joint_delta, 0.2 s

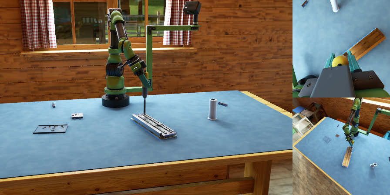R joints 31 -2 34 124 19 67 -113, 312 129 194, 8 50 -86, 98 -21 -3, 39. Camera 1844 -194 570, -94 20 -28, 20 98 0

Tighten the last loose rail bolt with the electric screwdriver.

R501494498504511488490462
